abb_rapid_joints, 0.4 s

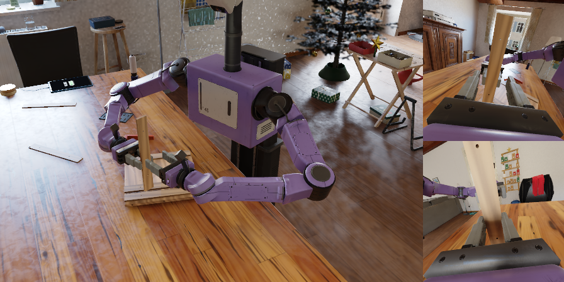R joints 53 52 112 106 147 46 -105, 470 -10 216, 0 100 0, 100 0 0, 36. L joints 48 59 123 109 143 54 -100, 471 64 260, 1 -100 1, -100 -1 0, 58. Torso joints 696. Base. Camera 1127 946 987, -61 -60 -52, -70 72 0
T_ROB_R: MoveAbsJ [52.7,52.1,111.9,106.4,147.4,46.0,-105.4], vmax, fine, tool0;
T_ROB_R: g_MoveTo 35.6;
T_ROB_L: MoveAbsJ [48.3,59.1,123.5,109.3,143.1,53.8,-100.4], vmax, fine, tool0;
T_ROB_L: g_MoveTo 57.6;
Set_torso [696.5];
Set_base [0.0,0.0,0.0];

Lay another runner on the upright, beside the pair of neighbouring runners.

T_ROB_R: g_MoveTo 25.6;
T_ROB_L: MoveAbsJ [49.7,54.7,121.1,109.3,141.2,49.6,-97.5], vmax, fine, tool0;
T_ROB_L: g_MoveTo 55.2;
